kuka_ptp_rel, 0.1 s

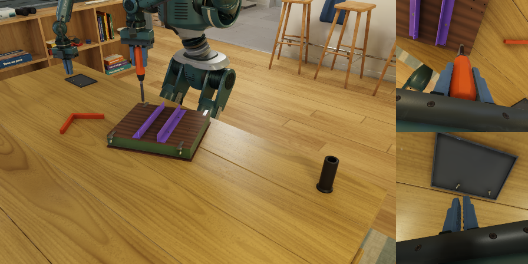R joints -54 147 -14 97 -8 23 124, 399 -441 60, 2 6 -100, -46 88 4, 6. L joints 123 28 -121 112 -67 68 -81, 399 99 233, 0 0 -100, 47 -88 0, 31. Torso joints 388. Base. Camera 1159 1033 661, -65 -55 -52, -65 76 0

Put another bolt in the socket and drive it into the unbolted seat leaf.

R: PTP_REL {A1 -0.70, A2 -0.13, A3 0.80, A4 -0.72, A5 -3.64, A6 0.74, A7 6.40}
R: GRIP(7.6)
L: PTP_REL {A1 -0.11, A2 -0.05, A3 -0.07, A4 0.00, A5 -0.11, A6 -0.11, A7 0.05}
L: GRIP(1.0)
SET_torso({t1 1.0})
